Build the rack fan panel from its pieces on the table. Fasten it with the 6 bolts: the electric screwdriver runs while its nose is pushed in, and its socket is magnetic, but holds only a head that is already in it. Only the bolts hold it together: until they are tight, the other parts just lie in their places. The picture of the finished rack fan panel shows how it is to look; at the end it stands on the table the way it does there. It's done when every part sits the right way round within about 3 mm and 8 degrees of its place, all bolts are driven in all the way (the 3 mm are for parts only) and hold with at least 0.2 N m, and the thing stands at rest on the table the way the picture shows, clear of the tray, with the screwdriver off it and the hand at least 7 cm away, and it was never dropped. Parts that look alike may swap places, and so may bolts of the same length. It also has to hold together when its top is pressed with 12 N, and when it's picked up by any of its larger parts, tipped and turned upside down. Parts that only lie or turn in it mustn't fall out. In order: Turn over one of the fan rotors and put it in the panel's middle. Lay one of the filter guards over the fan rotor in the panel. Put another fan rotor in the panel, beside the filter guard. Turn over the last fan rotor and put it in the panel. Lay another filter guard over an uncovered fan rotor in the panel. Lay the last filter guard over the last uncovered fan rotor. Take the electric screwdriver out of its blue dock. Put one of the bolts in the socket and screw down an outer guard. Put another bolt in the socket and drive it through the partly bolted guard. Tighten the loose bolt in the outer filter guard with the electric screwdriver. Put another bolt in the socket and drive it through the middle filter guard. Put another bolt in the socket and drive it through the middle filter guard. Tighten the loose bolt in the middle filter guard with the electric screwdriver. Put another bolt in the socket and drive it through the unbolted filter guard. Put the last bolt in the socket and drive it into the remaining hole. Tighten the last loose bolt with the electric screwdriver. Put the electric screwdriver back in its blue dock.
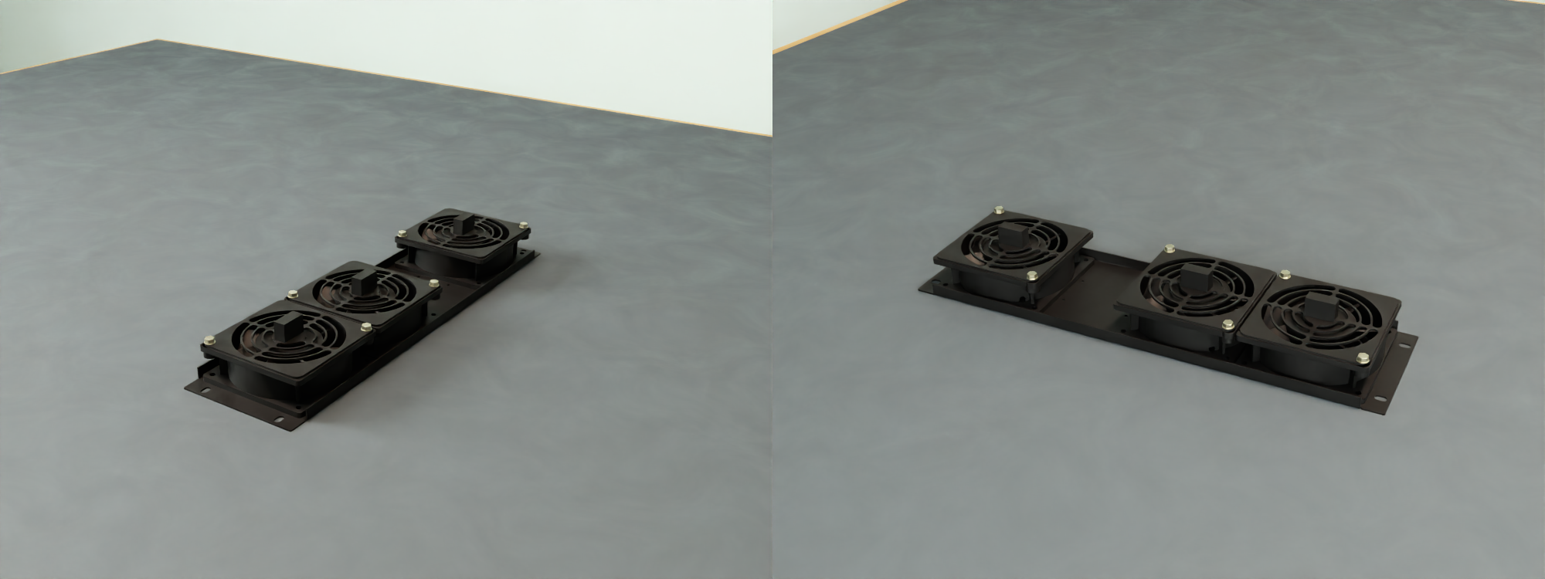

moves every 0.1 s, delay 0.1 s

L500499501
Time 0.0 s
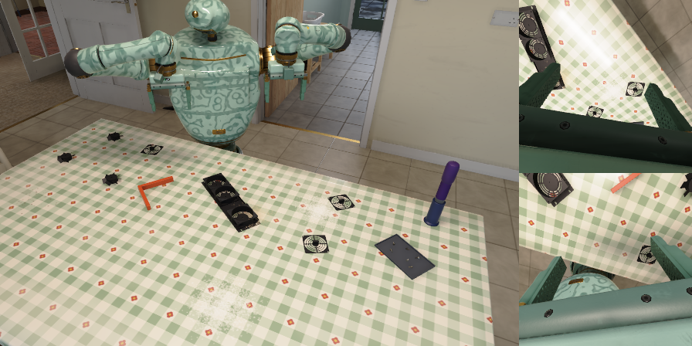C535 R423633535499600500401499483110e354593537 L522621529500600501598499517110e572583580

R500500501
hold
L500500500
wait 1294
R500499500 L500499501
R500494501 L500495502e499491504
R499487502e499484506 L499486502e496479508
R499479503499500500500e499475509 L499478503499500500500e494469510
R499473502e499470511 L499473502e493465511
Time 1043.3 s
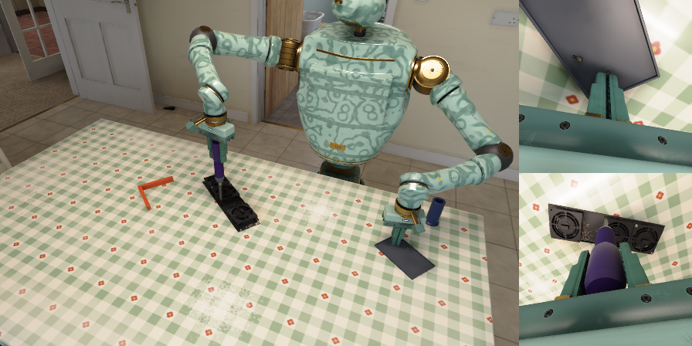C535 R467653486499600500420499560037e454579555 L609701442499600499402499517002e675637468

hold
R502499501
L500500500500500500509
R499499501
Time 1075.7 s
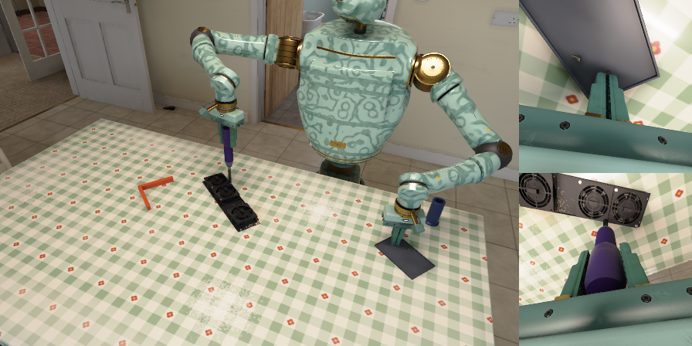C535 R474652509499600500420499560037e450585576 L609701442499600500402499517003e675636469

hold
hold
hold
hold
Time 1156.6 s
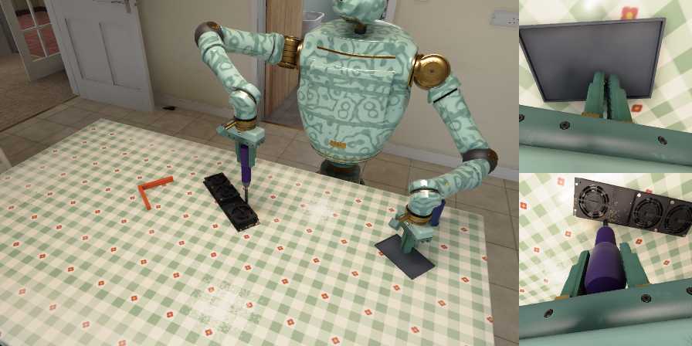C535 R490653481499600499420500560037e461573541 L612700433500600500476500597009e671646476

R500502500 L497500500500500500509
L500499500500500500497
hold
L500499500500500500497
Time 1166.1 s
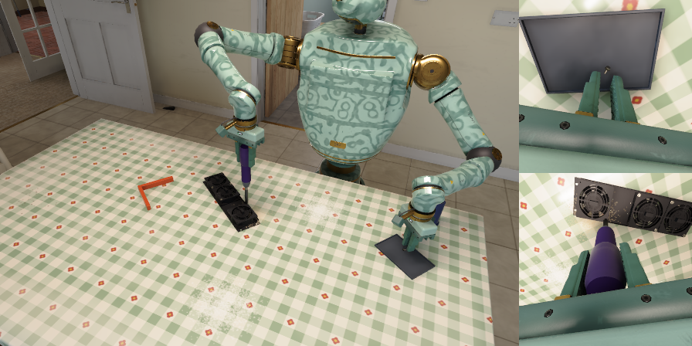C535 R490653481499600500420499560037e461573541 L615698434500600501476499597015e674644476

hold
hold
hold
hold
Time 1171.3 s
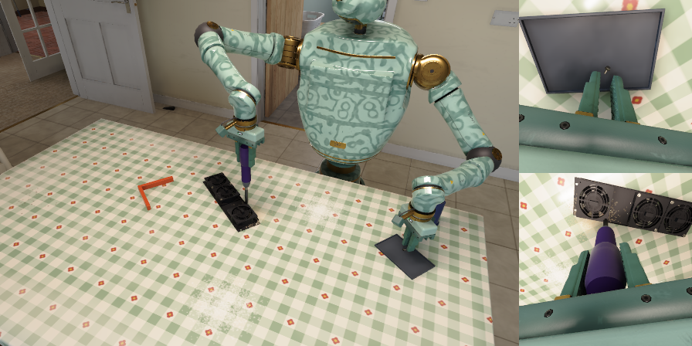C535 R490653481499600500420499560037e461573541 L615698434500600501476499597015e674644476

hold
hold
hold
hold
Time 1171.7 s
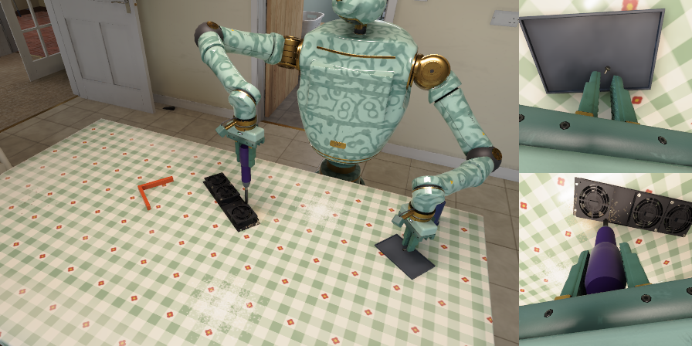C535 R490653481499600500420499560037e461573541 L615698434500600501476499597015e674644476

hold
hold
hold
hold
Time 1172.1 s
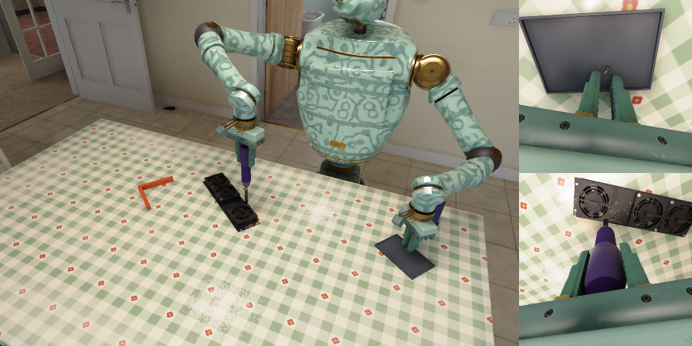C535 R490653481499600500420499560037e461573541 L615698434500600501476499597015e674644476

hold
hold
hold
hold
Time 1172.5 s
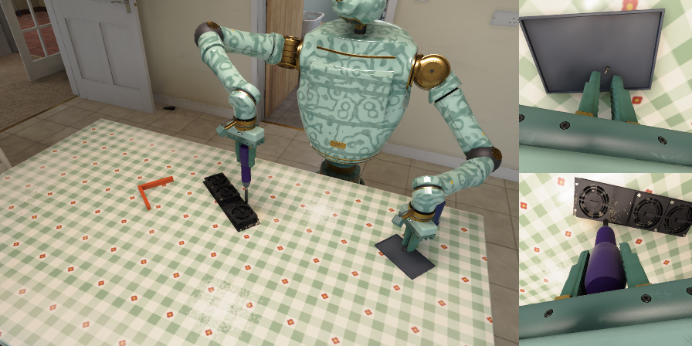C535 R490653481499600500420499560037e461573541 L615698434500600501476499597015e674644476

hold
hold
hold
hold
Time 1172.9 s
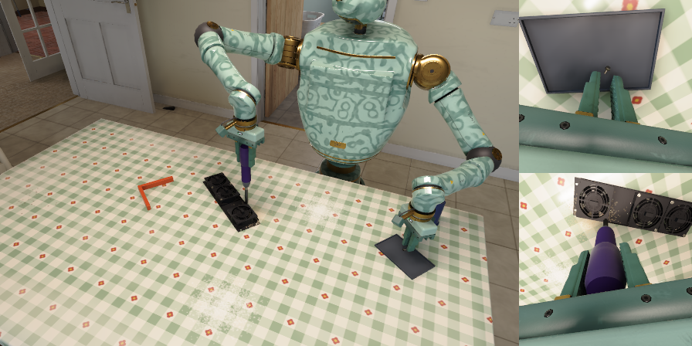C535 R490653481499600500420499560037e461573541 L615698434500600501476499597015e674644476

hold
hold
hold
hold
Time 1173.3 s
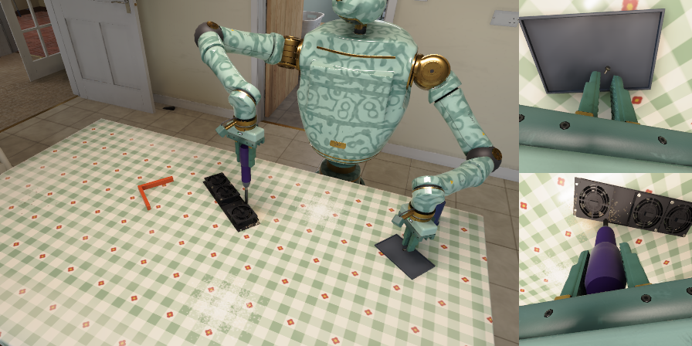C535 R490653481499600500420499560037e461573541 L615698434500600501476499597015e674644476

hold
hold
hold
hold
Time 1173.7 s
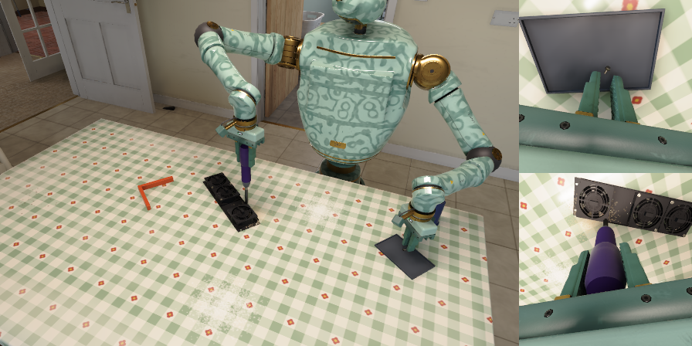C535 R490653481499600500420499560037e461573541 L615698434500600501476499597015e674644476

hold
hold
hold
hold
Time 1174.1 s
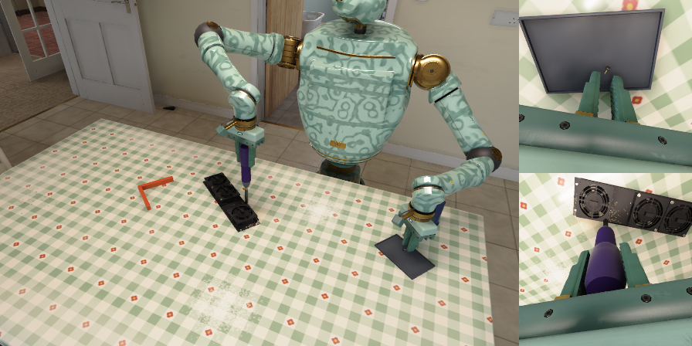C535 R490653481499600500420499560037e461573541 L615698434500600501476499597015e674644476

hold
hold
hold
hold
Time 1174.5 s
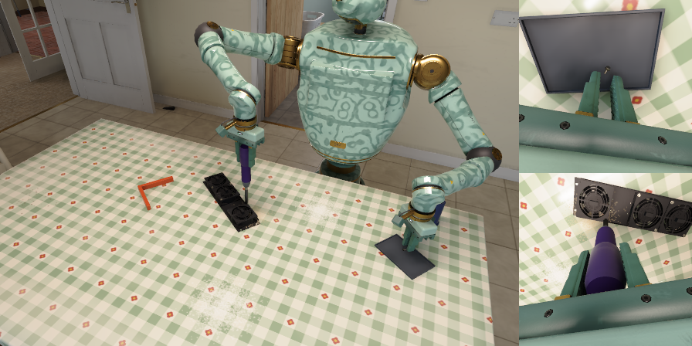C535 R490653481499600500420499560037e461573541 L615698434500600501476499597015e674644476

hold
hold
hold
hold
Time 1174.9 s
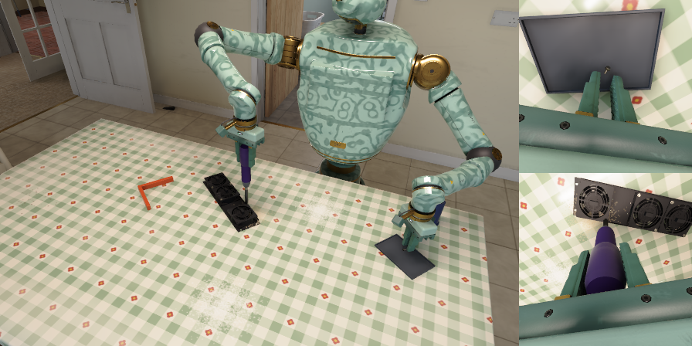C535 R490653481499600500420499560037e461573541 L615698434500600501476499597015e674644476

hold
hold
hold
hold
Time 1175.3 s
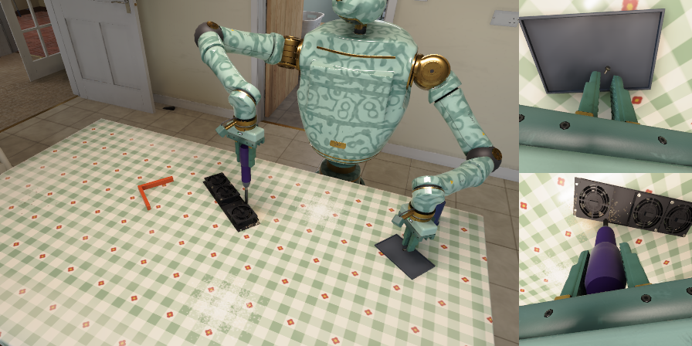C535 R490653481499600500420499560037e461573541 L615698434500600501476499597015e674644476

hold
hold
hold
hold
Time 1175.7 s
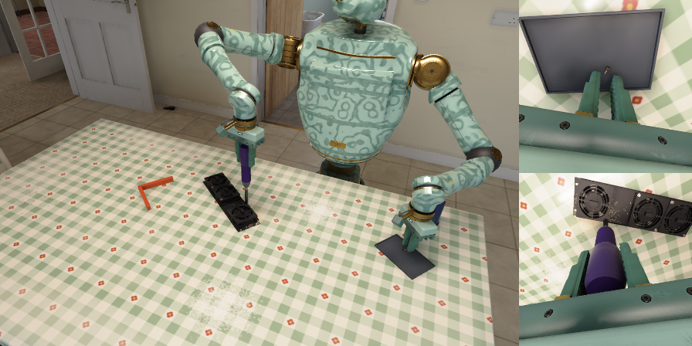C535 R490653481499600500420499560037e461573541 L615698434500600501476499597015e674644476

hold
hold
hold
hold
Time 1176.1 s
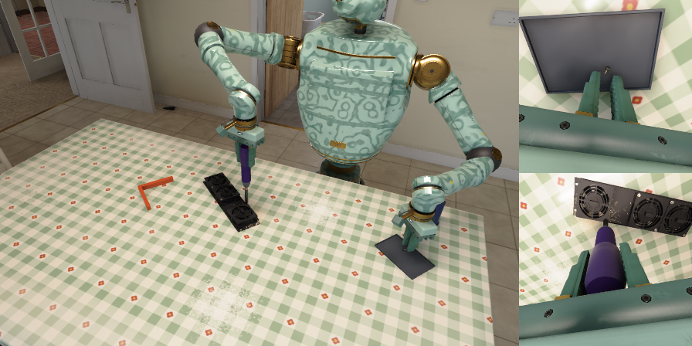C535 R490653481499600500420499560037e461573541 L615698434500600501476499597015e674644476

hold
hold
hold
hold
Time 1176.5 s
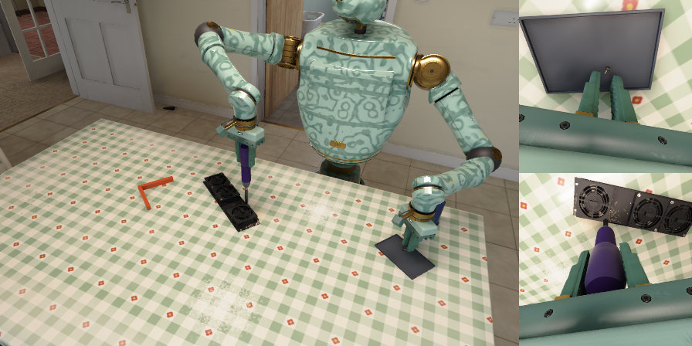C535 R490653481499600500420499560037e461573541 L615698434500600501476499597015e674644476

hold
hold
hold
hold
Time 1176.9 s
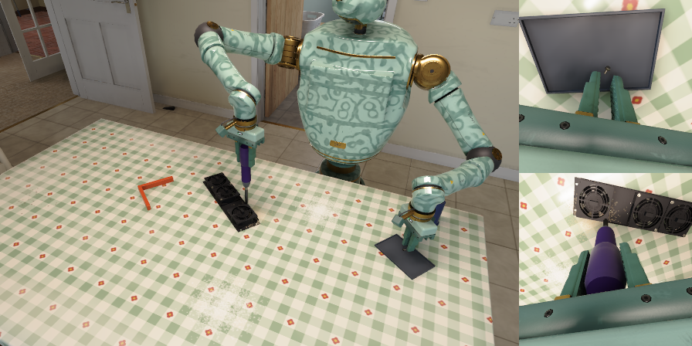C535 R490653481499600500420499560037e461573541 L615698434500600501476499597015e674644476

hold
hold
hold
hold
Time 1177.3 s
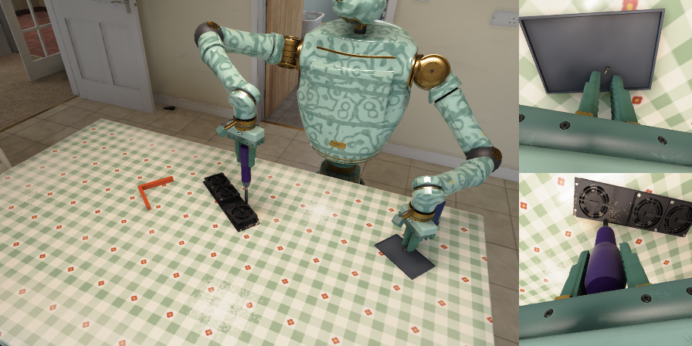C535 R490653481499600500420499560037e461573541 L615698434500600501476499597015e674644476

hold
hold
hold
hold
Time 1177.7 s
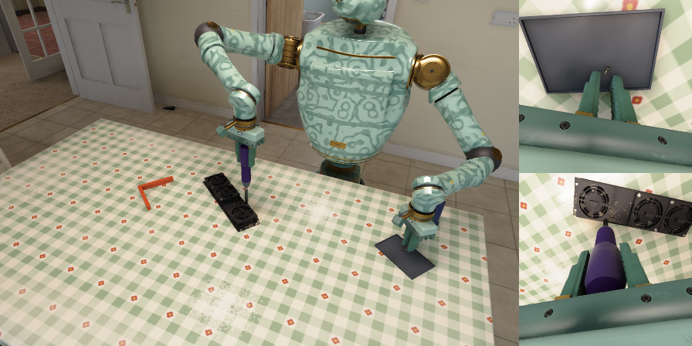C535 R490653481499600500420499560037e461573541 L615698434500600501476499597015e674644476

hold
hold
hold
hold
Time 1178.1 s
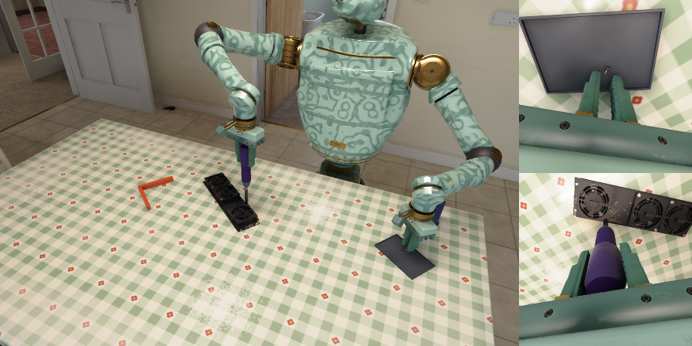C535 R490653481499600500420499560037e461573541 L615698434500600501476499597015e674644476

hold
hold
hold
hold
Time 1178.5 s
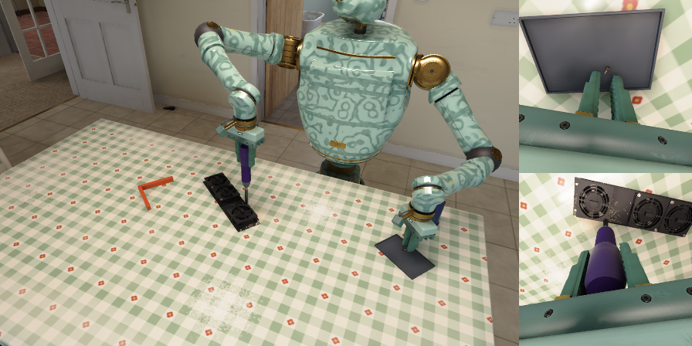C535 R490653481499600500420499560037e461573541 L615698434500600501476499597015e674644476

hold
hold
hold
hold
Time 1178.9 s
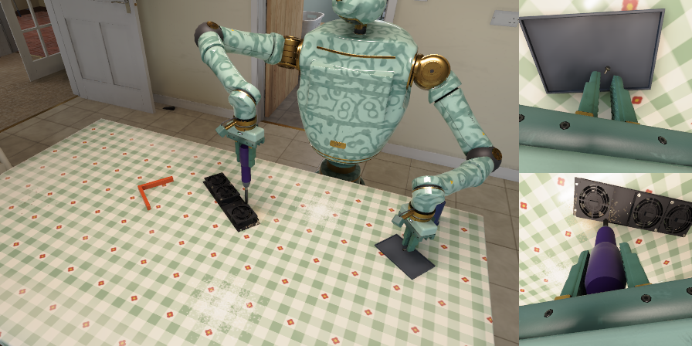C535 R490653481499600500420499560037e461573541 L615698434500600501476499597015e674644476

hold
hold
hold
hold
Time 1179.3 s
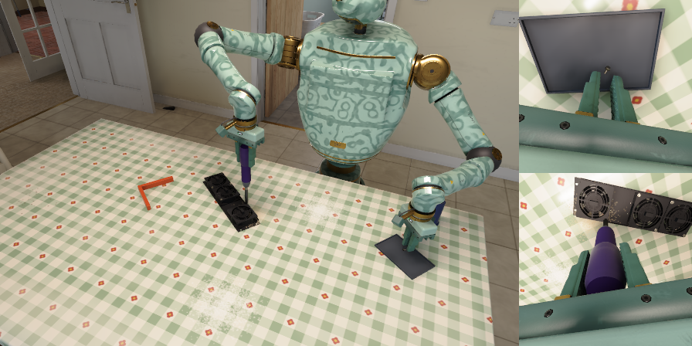C535 R490653481499600500420499560037e461573541 L615698434500600501476499597015e674644476

hold
hold
hold
hold
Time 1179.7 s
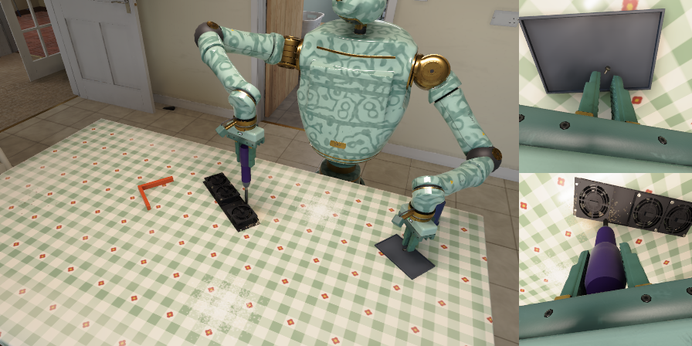C535 R490653481499600500420499560037e461573541 L615698434500600501476499597015e674644476

hold
hold
hold
hold
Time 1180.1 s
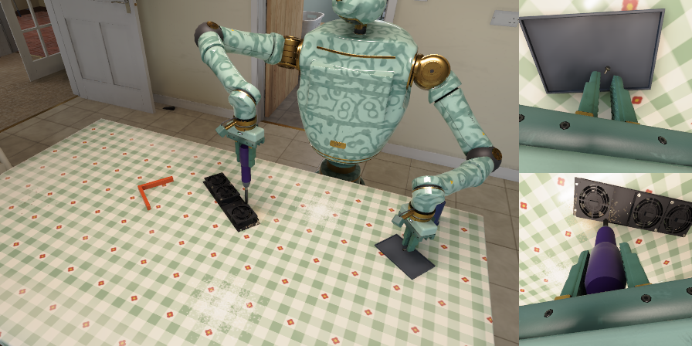C535 R490653481499600500420499560037e461573541 L615698434500600501476499597015e674644476

hold
hold
hold
hold
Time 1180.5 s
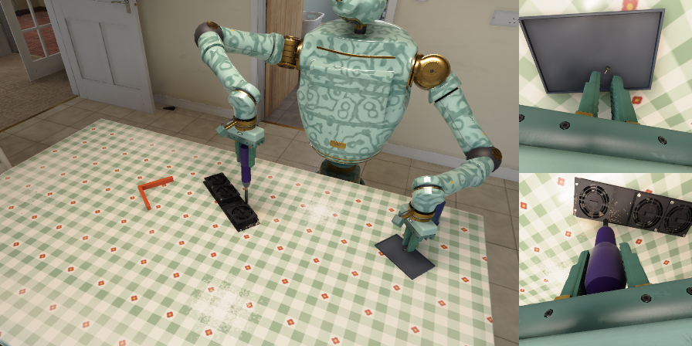C535 R490653481499600500420499560037e461573541 L615698434500600501476499597015e674644476

hold
hold
hold
hold
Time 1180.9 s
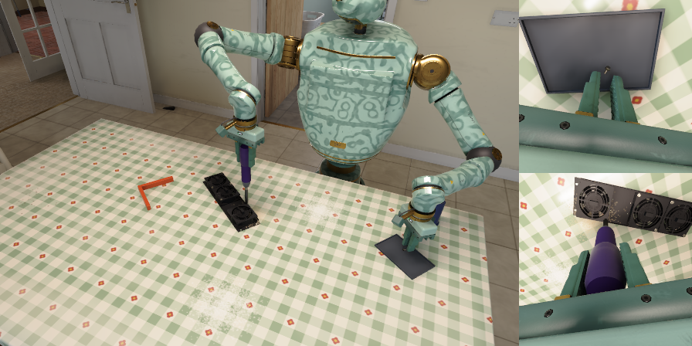C535 R490653481499600500420499560037e461573541 L615698434500600501476499597015e674644476

hold
hold
hold
hold
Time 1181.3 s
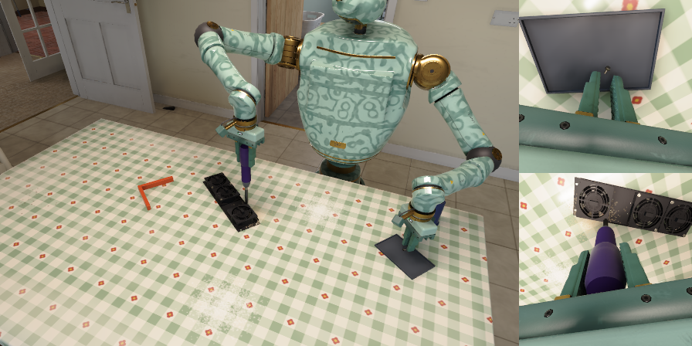C535 R490653481499600500420499560037e461573541 L615698434500600501476499597015e674644476

hold
hold
hold
hold
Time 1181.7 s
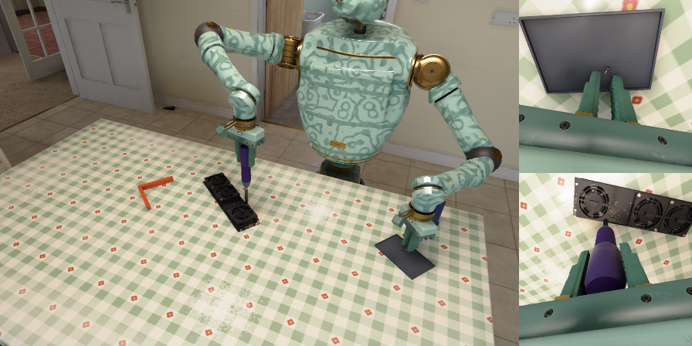C535 R490653481499600500420499560037e461573541 L615698434500600501476499597015e674644476

hold
hold
hold
hold
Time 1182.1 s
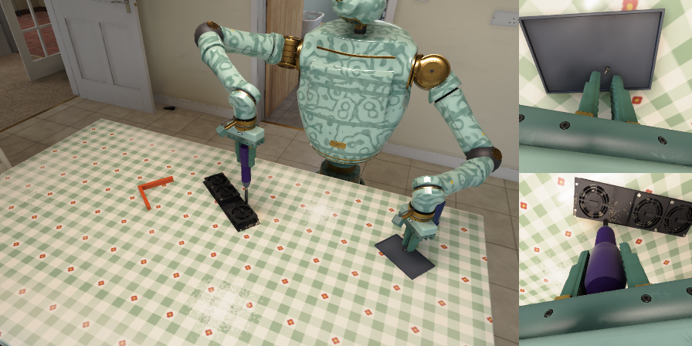C535 R490653481499600500420499560037e461573541 L615698434500600501476499597015e674644476

hold
hold
hold
hold
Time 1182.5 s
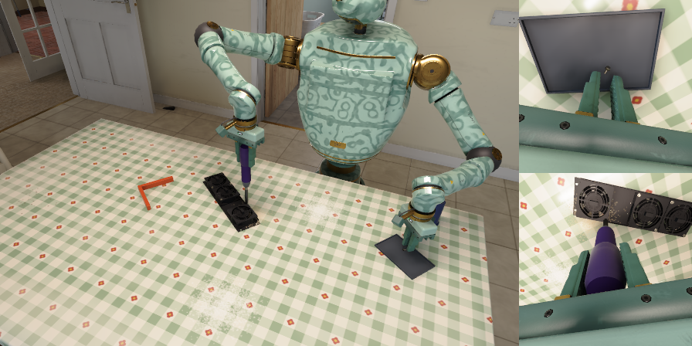C535 R490653481499600500420499560037e461573541 L615698434500600501476499597015e674644476

hold
L500499501
L500496500499499500500
L499492500499497500500
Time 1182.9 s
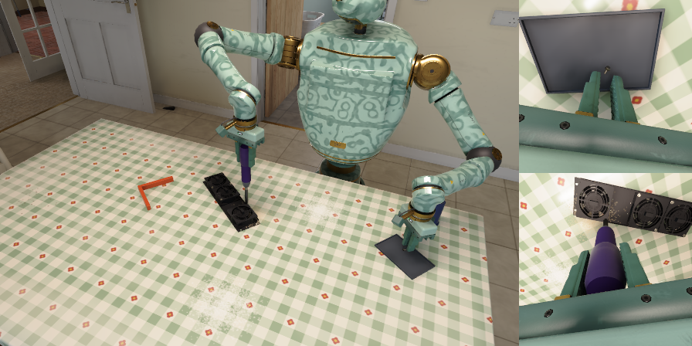C535 R490653481499600500420499560037e461573541 L615697434500600500476500597015e674644476

L497488499500492500500e498499497
L496487499500488500500
L494489499500487500500
L495493499500487500500
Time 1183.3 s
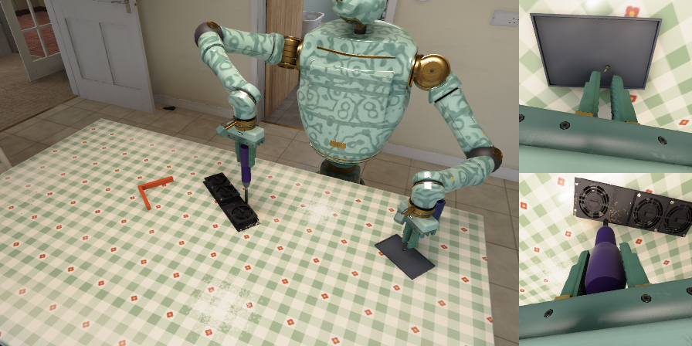C535 R490653481499600500420499560037e461573541 L614693433500600500463500593015e673643474

L497504499500491500500
L499514500
L500515501
L500510501500500501500
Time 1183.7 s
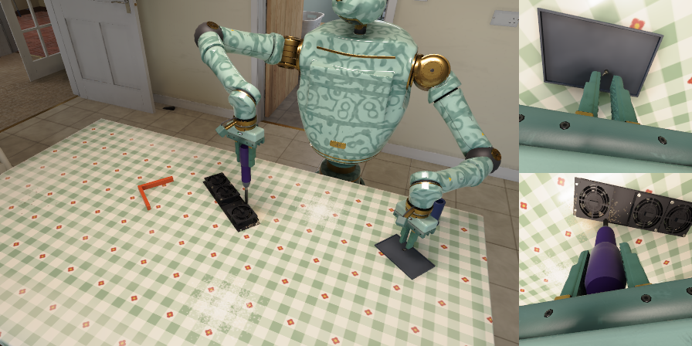C535 R490653481499600500420499560037e461573541 L613696433500600500454500589015e672645475

L500504500
hold
hold
hold
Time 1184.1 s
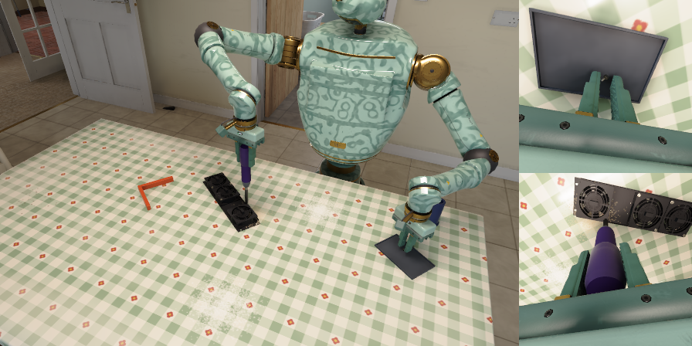C535 R490653481499600500420500560037e461573541 L612698433499600500454500589015e672646475

hold
hold
hold
hold
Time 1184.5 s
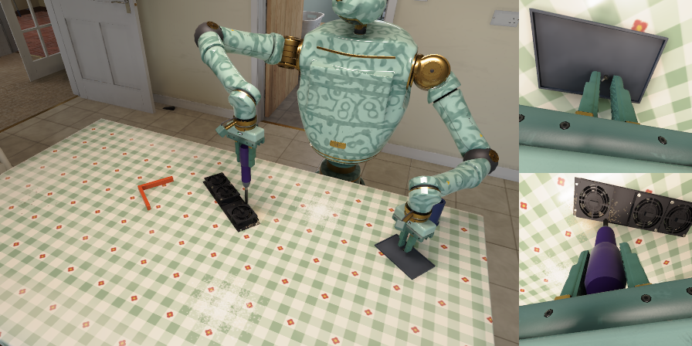C535 R490653481499600500420499560037e461573541 L613698433499600500454500589015e672646475

hold
hold
hold
hold
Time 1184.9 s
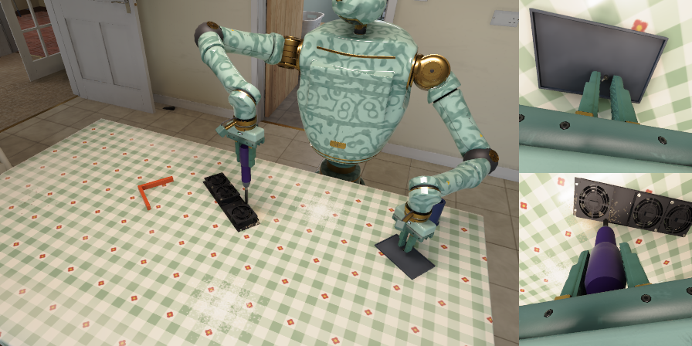C535 R490653481499600500420499560037e461573541 L613698433499600500454500589015e672646475

hold
hold
hold
hold
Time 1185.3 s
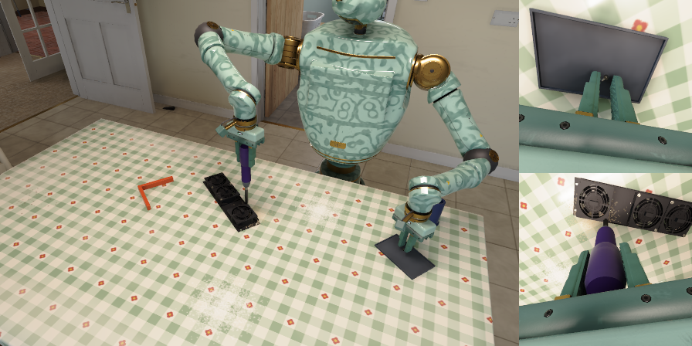C535 R490653481499600500420499560037e461573541 L613698433499600500454500589015e672646475

hold
hold
hold
hold
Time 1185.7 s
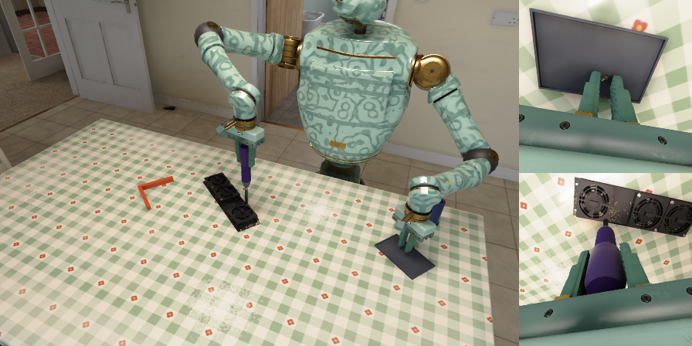C535 R490653481499600500420499560037e461573541 L613698433499600500454500589015e672646475

hold
hold
hold
hold
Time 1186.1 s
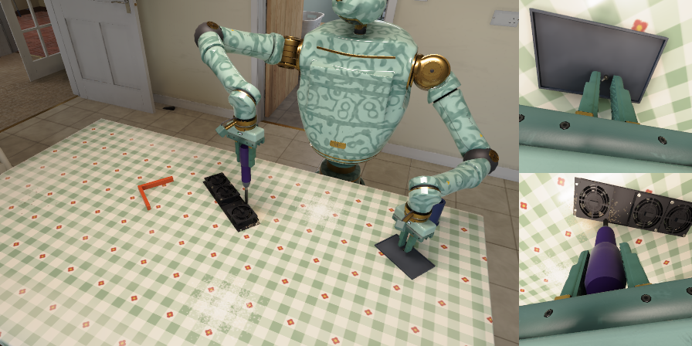C535 R490653481499600500420499560037e461573541 L613698433499600500454500589015e672646475

hold
hold
hold
hold
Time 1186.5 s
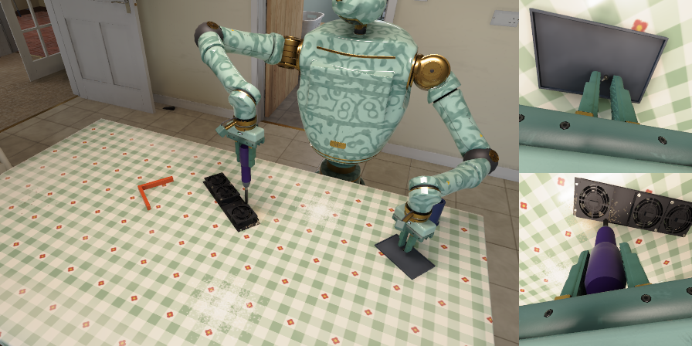C535 R490653481499600500420499560037e461573541 L613698433499600500454500589015e672646475

hold
hold
hold
hold
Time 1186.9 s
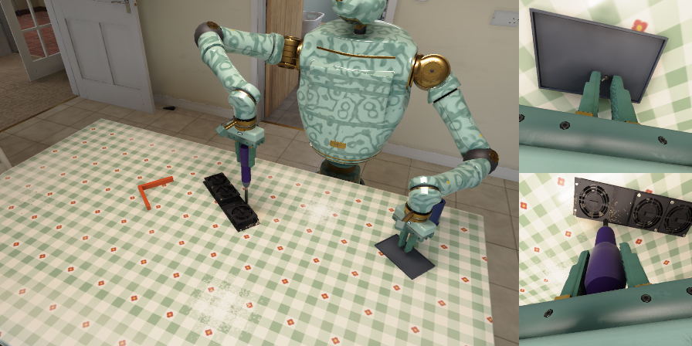C535 R490653481499600500420499560037e461573541 L613698433499600500454500589015e672646475

hold
hold
hold
hold
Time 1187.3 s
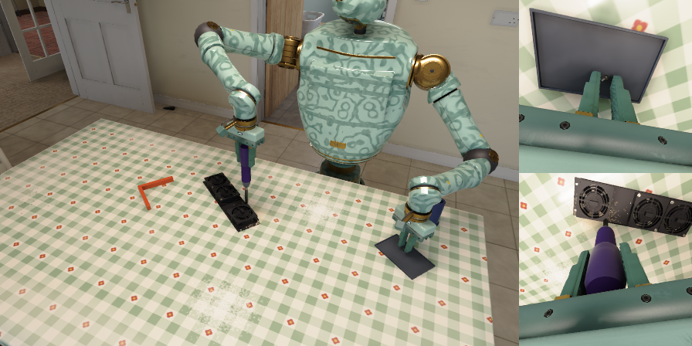C535 R490653481499600500420499560037e461573541 L613698433499600500454500589015e672646475

hold
hold
hold
hold
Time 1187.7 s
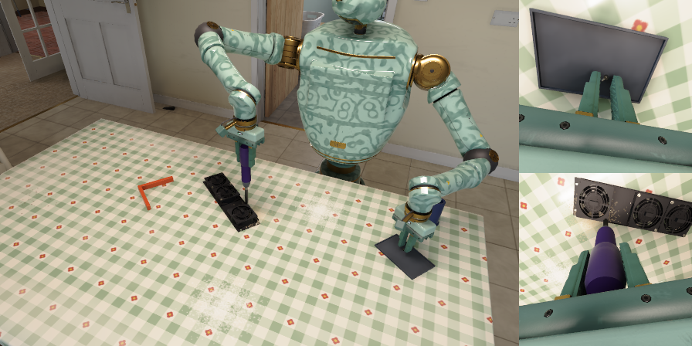C535 R490653481499600500420499560037e461573541 L613698433499600500454500589015e672646475

hold
L500502501500501500500
L500504500500502500500
L501504500500502499500
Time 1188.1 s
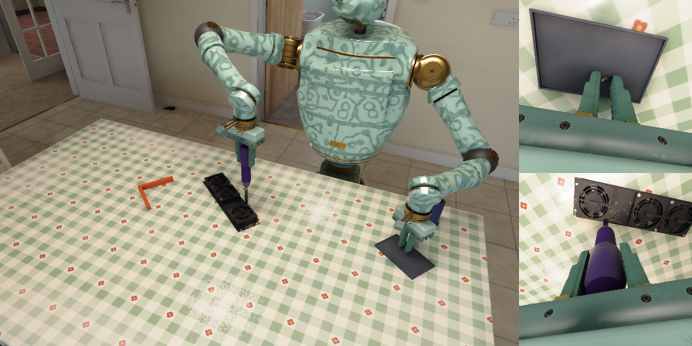C535 R490653481499600500420500560037e461573541 L612698433499600500455500589015e671646475

L501504501
L500504501500501500500
L500503501
hold
